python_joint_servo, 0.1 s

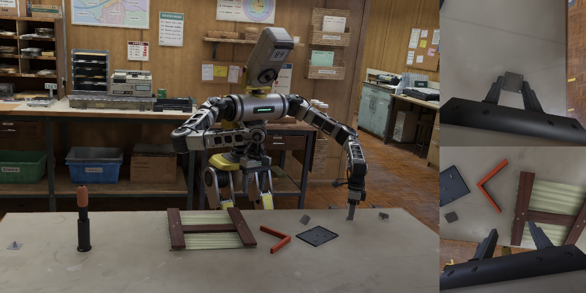R joints 63 55 -59 109 78 -102 49, 420 -256 944, 0 1 -100, 0 -100 -1, 65. L joints 63 34 -80 74 -110 78 -100, 510 208 784, 0 0 -100, -64 77 0, 39. Torso joints 417. Base. Camera 1575 -1142 1515, -81 51 -28, 51 85 6
right.servo_j([1.094, 0.960, -1.026, 1.904, 1.365, -1.785, 0.851])
right.gripper.move(0.065)
left.servo_j([1.102, 0.598, -1.402, 1.290, -1.920, 1.368, -1.751])
left.gripper.move(0.039)
torso.move(0.417)
base.move(0.000, 0.000, 0.000)

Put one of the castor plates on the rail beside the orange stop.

right.servo_j([1.090, 0.957, -1.016, 1.894, 1.381, -1.773, 0.846])
right.gripper.move(0.072)
left.servo_j([1.108, 0.602, -1.401, 1.300, -1.917, 1.376, -1.748])
left.gripper.move(0.029)
